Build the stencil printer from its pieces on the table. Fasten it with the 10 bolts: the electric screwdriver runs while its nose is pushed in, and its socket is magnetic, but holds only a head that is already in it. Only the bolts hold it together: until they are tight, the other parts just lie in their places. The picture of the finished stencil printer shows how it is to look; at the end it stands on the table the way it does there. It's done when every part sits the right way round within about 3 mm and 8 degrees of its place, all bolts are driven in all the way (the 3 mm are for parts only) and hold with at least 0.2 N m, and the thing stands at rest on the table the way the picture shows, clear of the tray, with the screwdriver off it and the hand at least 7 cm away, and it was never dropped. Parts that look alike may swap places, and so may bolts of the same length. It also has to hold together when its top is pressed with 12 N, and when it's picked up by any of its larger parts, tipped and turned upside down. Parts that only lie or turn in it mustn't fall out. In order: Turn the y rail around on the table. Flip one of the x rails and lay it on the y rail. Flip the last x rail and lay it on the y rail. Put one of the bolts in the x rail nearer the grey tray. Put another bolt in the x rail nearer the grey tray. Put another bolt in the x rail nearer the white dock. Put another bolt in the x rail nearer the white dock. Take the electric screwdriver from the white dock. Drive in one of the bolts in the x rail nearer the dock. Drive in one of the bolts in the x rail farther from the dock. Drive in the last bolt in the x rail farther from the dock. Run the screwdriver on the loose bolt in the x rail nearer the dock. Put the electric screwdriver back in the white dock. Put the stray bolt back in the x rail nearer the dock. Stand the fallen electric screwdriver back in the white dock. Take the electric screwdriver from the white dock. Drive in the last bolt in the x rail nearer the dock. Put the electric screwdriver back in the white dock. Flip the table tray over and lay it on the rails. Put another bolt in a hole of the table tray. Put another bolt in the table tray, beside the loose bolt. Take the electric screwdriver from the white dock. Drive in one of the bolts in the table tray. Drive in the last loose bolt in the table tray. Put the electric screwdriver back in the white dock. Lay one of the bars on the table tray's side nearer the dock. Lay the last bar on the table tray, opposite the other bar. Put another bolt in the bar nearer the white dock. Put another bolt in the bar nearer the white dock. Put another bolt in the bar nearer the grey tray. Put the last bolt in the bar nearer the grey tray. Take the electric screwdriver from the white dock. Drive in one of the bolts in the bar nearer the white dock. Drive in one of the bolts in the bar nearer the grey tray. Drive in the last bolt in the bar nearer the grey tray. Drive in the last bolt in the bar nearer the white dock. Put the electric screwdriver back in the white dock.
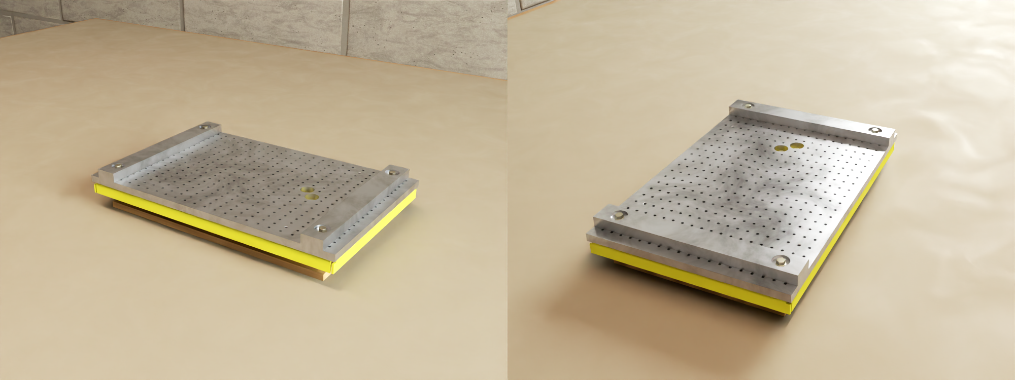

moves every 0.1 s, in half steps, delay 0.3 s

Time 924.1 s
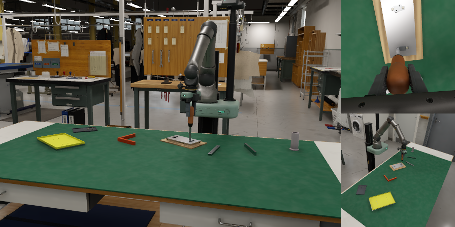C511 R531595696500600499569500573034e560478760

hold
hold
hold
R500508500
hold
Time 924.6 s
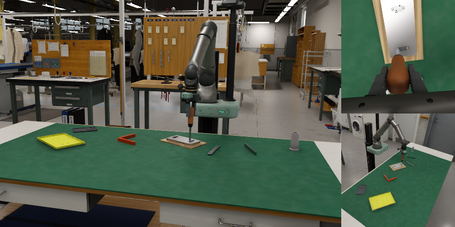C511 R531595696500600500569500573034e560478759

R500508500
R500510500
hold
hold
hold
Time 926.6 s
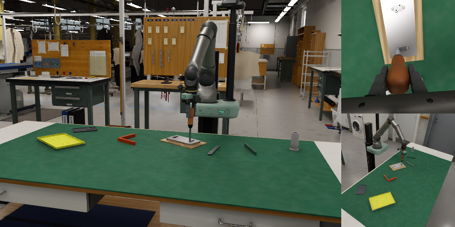C511 R531597696500600499569501573034e559478759

hold
hold
hold
hold
hold
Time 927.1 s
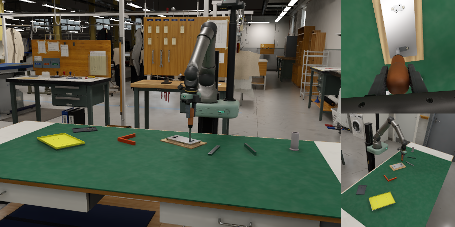C511 R531597696500600499569501573034e559478759

hold
hold
hold
hold
hold
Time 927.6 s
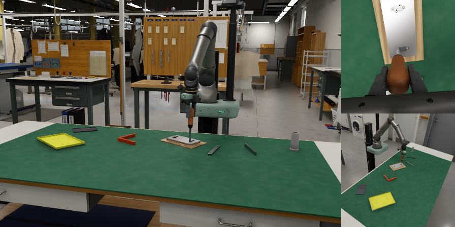C511 R531597696500600499569501573034e559478759

hold
hold
hold
hold
hold
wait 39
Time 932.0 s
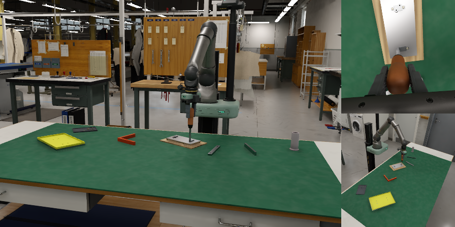C511 R531597696500600499569501573034e559478759

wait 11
R500506500
R500502500
R496498501499500498500
R491498504496500493500
R484500507495500486500
R478502507494500482500
R475504509492500482500
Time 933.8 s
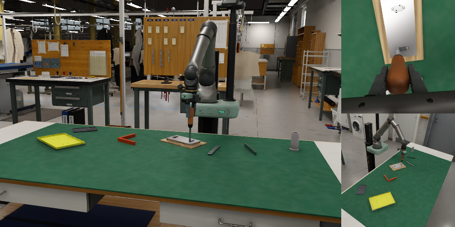C511 R531596696501600499568500573034e559478759

R475504509492502482500
R477504509492500482500
R475506509492500482500
R477506511492500482500
R477508509492500482500
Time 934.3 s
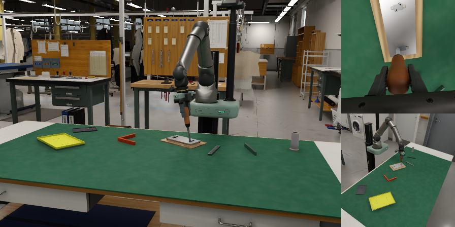C511 R525596698518598492568493573034e547478762

R480508508493500484500e467514499
R482508506495500486500
R488506505497500493500
R495502503499500498500
R498496501
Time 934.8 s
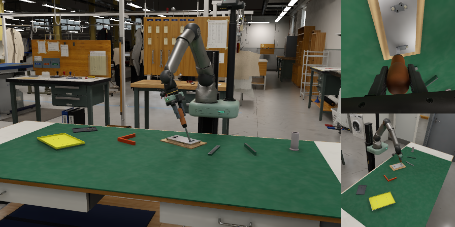C511 R519598701537592485566486574034e534481763

R496490501
R498488501
R498488501
hold
hold
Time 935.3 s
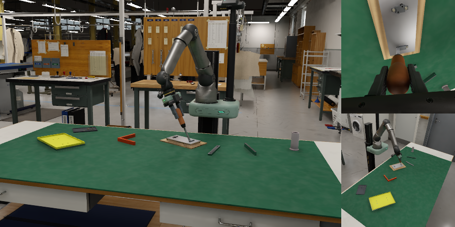C511 R517598702540590483565485574034e532482764

hold
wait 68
R500492500
R504488499
R517482496
R532476493501500502500
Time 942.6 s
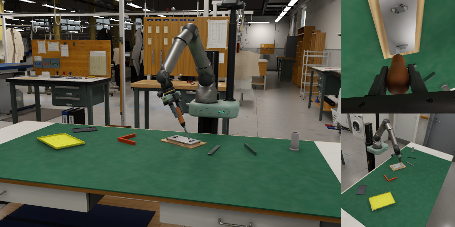C511 R517596702540590483565485574034e532481764

R556474491503500505500
R577474487503500507500
R592476487503500507500
R600476487504500507500
R600478485504500509500
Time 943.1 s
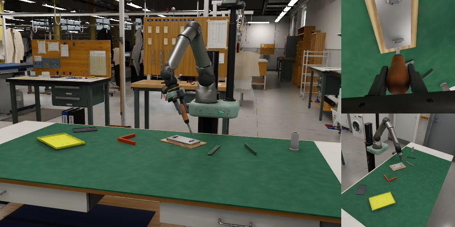C511 R524591700538591484566485574034e538477767

R601480483502500509500
R600482487503500507500
R599484488504500507500
R597482488504500509500
R598480486502500509500
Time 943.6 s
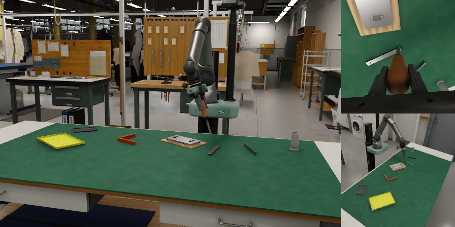C511 R551586696530594487567489573034e553471770

R600480485503500507500e553500500
R601482483503500507500
R605482482502500509500
R606482486504500509500
R606482486504500509500
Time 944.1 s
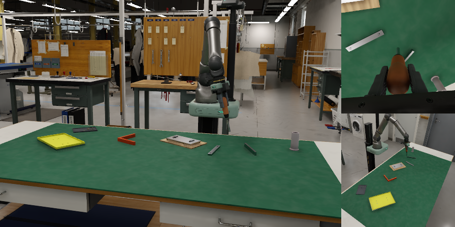C511 R579581693523597490568492573034e567470771

R605482484502500509500
R604482485503500507500
R602480485503500507500
R600480487502500509500
R601482489502500509500
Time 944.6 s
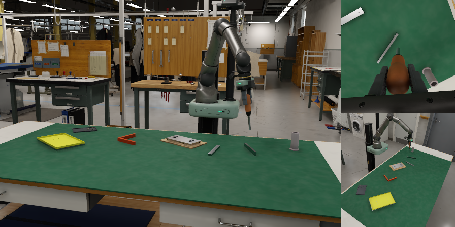C511 R609576688514599493569496573034e581473769

R600486487503498507500
R596488484504498507500
R594490485503500507500
R592494487501500504500
R583496487
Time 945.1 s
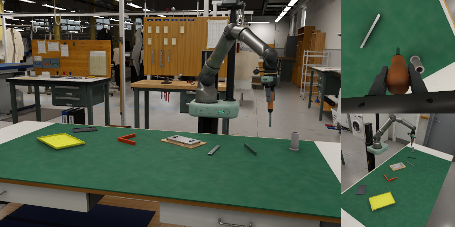C511 R637571685506600496568499573034e596481763

R575500487500500500500
R563506492
R549516493
R530524495
R513534499
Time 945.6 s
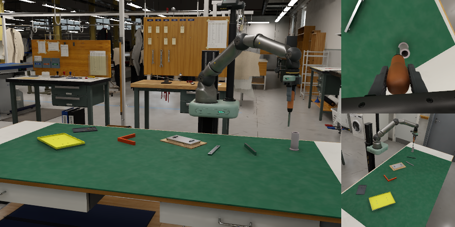C511 R661570681501600498568500573034e611496756

R504544501e515514499
R500554500
R502558500
R500560500
R500554500
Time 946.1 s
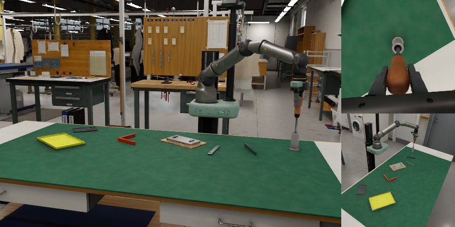C511 R669579680502600498568500573034e616504753

R500546500
R500534500
R500526500
R498516500
R498512500
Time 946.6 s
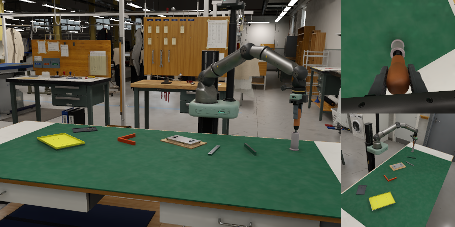C511 R669595680502600498568500573034e618509752

R500508500
R500504500
hold
hold
hold
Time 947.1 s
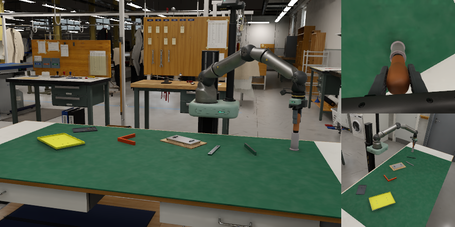C511 R669600680501600498568500573034e619511751

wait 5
R500502498500500500524
hold
R500502500
hold
R500494502
R500482500
